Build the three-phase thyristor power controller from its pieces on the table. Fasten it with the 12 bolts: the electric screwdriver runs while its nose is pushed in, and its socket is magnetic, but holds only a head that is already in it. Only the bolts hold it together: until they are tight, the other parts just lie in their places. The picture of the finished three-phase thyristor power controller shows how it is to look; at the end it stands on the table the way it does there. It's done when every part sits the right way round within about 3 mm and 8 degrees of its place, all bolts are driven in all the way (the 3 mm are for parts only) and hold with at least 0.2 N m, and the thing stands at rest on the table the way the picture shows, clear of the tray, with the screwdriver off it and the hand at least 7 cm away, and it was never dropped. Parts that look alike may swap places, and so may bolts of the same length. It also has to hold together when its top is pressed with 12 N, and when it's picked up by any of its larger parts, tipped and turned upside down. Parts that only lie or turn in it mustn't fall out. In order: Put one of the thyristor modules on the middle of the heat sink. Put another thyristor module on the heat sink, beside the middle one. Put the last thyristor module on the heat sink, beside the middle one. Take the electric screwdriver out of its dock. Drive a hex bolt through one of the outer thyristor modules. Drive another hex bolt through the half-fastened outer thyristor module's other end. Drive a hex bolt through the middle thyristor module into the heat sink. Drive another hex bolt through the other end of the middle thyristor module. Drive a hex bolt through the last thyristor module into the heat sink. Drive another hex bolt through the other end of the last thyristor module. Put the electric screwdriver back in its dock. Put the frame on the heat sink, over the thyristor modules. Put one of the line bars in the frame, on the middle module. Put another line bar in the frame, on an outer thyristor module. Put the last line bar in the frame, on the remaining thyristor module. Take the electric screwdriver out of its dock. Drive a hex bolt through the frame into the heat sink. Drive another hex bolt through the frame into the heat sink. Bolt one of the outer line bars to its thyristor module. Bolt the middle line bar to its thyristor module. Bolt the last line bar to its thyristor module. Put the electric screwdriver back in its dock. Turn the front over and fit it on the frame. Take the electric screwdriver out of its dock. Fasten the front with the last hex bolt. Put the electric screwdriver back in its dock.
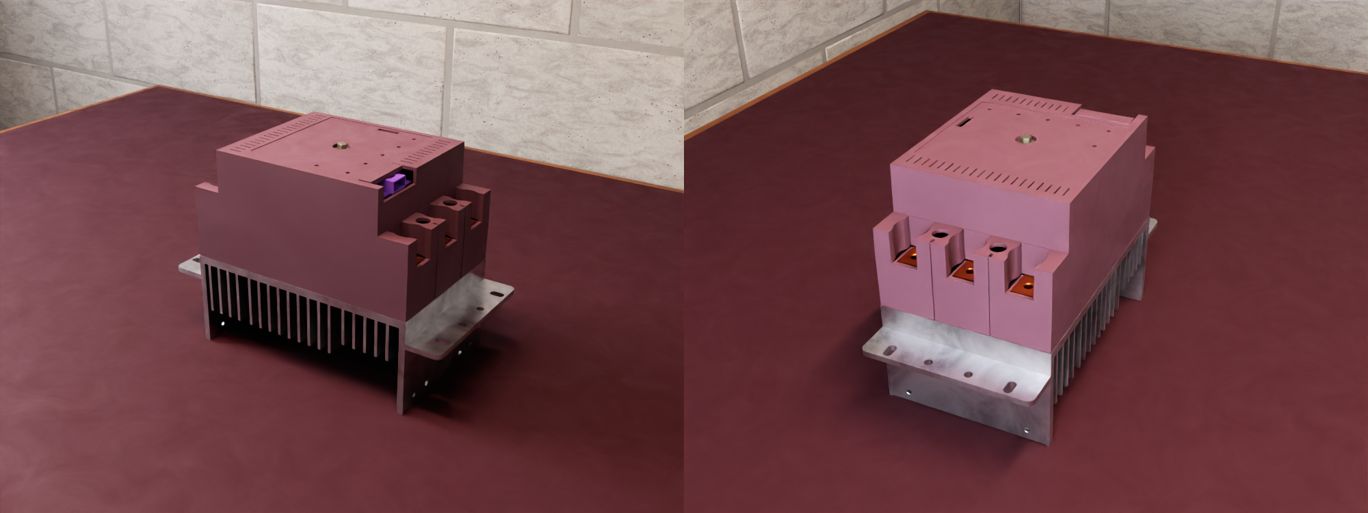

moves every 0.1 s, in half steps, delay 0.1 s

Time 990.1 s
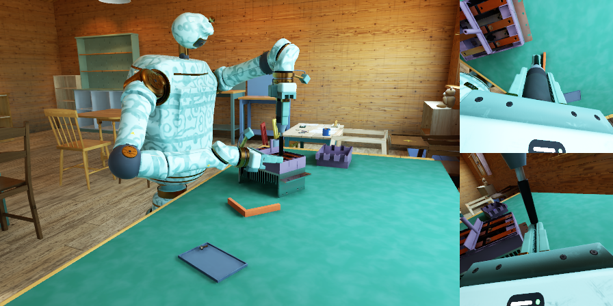C513 R541571523593517533534500406004e429555467 L541540523498600500518501402036e541489595

hold
hold
hold
hold
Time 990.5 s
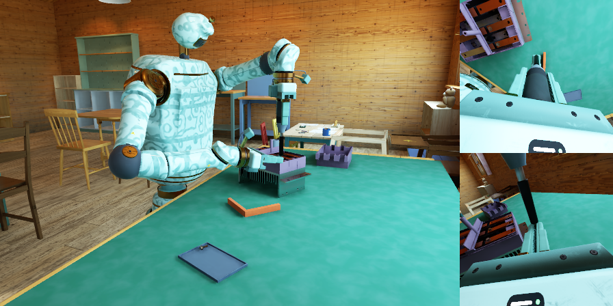C513 R541571523593518533534500406004e429555467 L541540523498600500517500401036e541490595

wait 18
R498500501500500500514
R498500501500500500510
hold
hold
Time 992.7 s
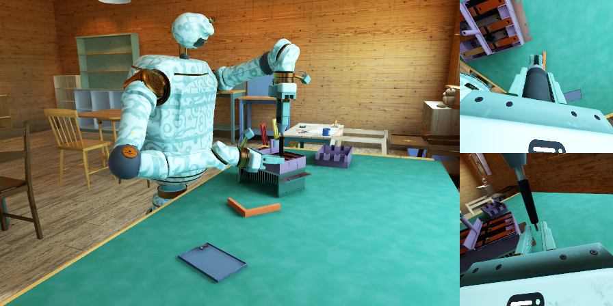C513 R541571523593518533534500406013e429555467 L541540523498600500517500401036e541490595

hold
R496498500
R488496497
R477492488499500507500
R468488477498502516500
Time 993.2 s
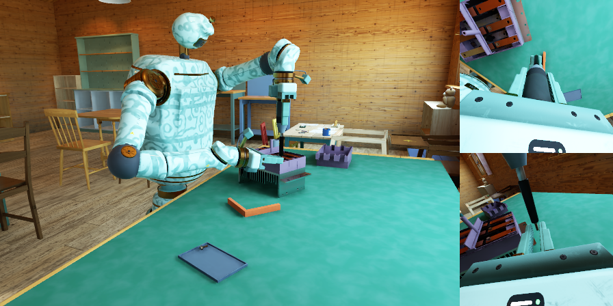C513 R540571522593518533534500406014e428554466 L541540523498600500517500401036e541490595

R463484464496504526500 L501494508
R461480454494504537500 L503490516
R462476447494506546500 L508482534
R461476440492510551500 L513476551
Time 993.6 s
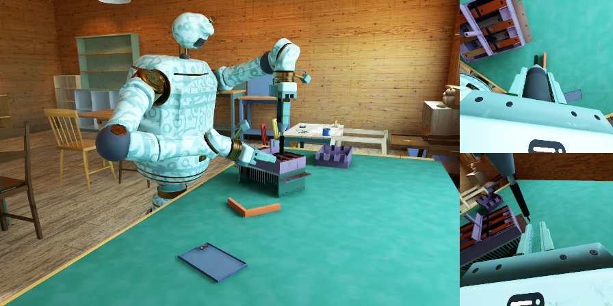C513 R533568515588536530531503405014e425537457 L541539524498600500517500401036e542489597

R461474440490510552500 L517474569
R461472445490510552500 L519476579
R462472447490510552500 L521484585
R459472446490512552500 L521490589502500499500
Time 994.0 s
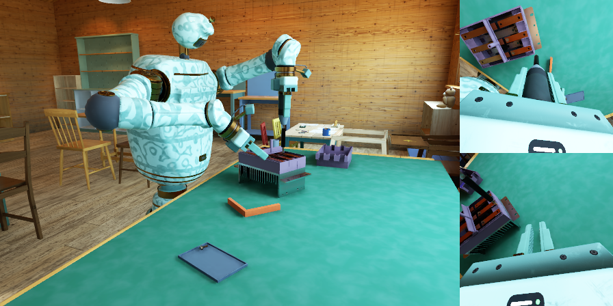C513 R524562501570568520521508403014e423518453 L545535538498600499517499401036e549486611

R458468444488514553500 L521498589
R458464442487514551500 L520506587
R461466445487512547500 L517514580
R466470451488512542500 L515522570
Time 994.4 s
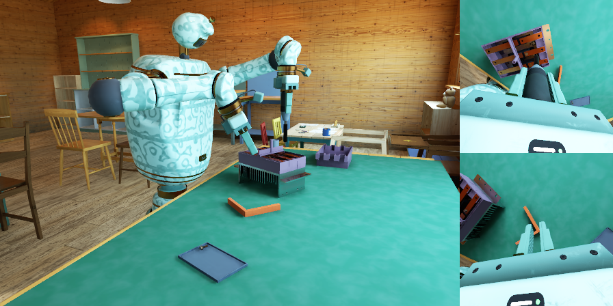C513 R514555489540591509508506401014e427511453 L550535557499600499517499401036e554486629

R476478465489508531500 L514524553500500500500
R484486478493506518500 L509520535
R491492489496504511500 L503514518
L501508506
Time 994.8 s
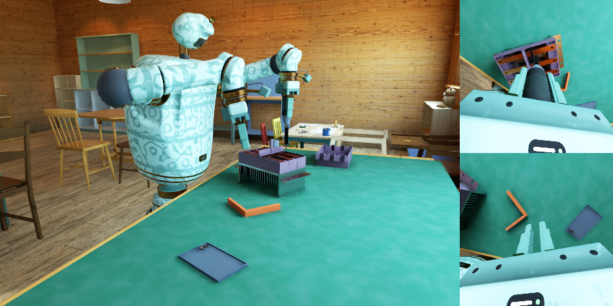C513 R508550481519598500501500400014e431506453 L553541569499600499517499401036e556490641

hold
hold
L498498501
hold
